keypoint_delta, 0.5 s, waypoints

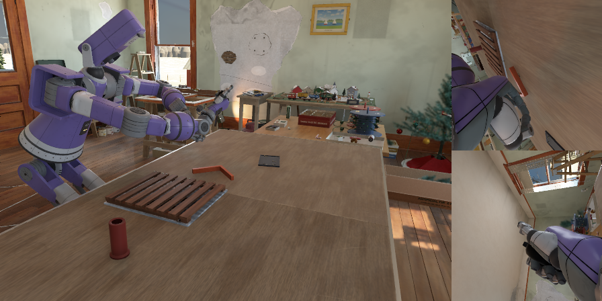R -29 145 1446, -14 -70 70, 99 -3 16, 0, tips 66 95 79, 21 34 77, 5 29 63, -11 28 60. L -85 381 1448, 91 40 -9, 25 -36 90, 0, tips 18 -40 106, 19 -52 108, 7 -45 63, -10 -43 56. Base. Camera 1237, 1 29 96, 100 -2 0

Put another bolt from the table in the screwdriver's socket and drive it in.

R498511504501500501501500501t497501500i500500496m500502498r500501498 L500500500t503485491i504516488r500501501 B500500500
